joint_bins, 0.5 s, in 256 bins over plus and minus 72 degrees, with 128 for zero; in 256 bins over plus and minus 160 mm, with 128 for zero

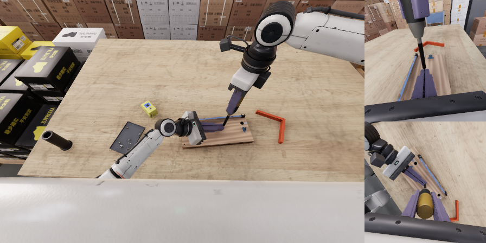R joints 88 42 -90 106 88 -89 12, 446 -173 196, 1 0 -100, 78 -62 0, 34. L joints 14 4 -40 83 61 -44 124, 442 -160 46, 25 -87 -43, -96 -28 0, 2. Torso joints 401. Base. Camera 138 1 594, 52 1 -85, 1 -100 0

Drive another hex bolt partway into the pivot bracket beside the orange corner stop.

128 128 129 128 128 128 108 48 128 128 128 128 128 128 128 6 128 128 128 128
